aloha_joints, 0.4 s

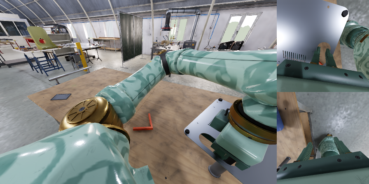R joints 99 75 -78 118 138 -124 -53, 424 -359 224, 0 0 -100, -64 -77 0, 72. L joints 114 33 -75 130 151 -130 -110, 364 112 304, 16 4 -99, -96 -25 -16, 19. Torso joints 262. Base. Head 69 33. Camera 131 82 556, 30 78 -55, 93 -36 0
[1.996, 0.571, -1.308, 2.267, 2.643, -2.261, -1.919, 0.17, 1.733, 1.302, -1.359, 2.065, 2.403, -2.157, -0.923, 0.65, 0.262, 0.000, 0.000, 0.000, 1.206, 0.583]

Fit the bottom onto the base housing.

[2.007, 0.570, -1.310, 2.275, 2.640, -2.263, -1.909, 0.36, 1.733, 1.304, -1.359, 2.068, 2.403, -2.157, -0.921, 0.65, 0.262, -0.005, 0.008, 0.029, 1.205, 0.583]
